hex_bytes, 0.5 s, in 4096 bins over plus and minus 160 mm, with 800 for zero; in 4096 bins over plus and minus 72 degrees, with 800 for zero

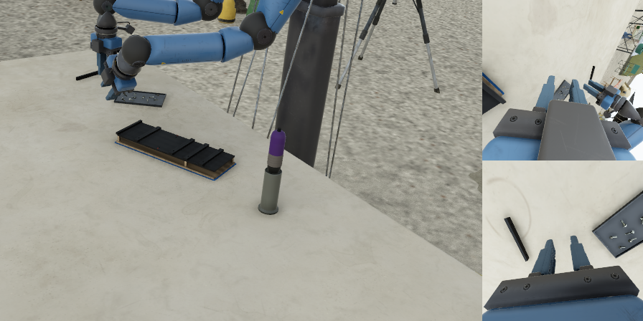R -371 689 1773, -1 100 0, 81 1 -59, 30. L -307 632 1496, -42 72 55, -44 -69 57, 30. Base. Camera 735, 5 48 88, 100 -9 0

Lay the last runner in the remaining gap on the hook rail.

81E6DA81E800800800AD4800800800800800800AD2800800800
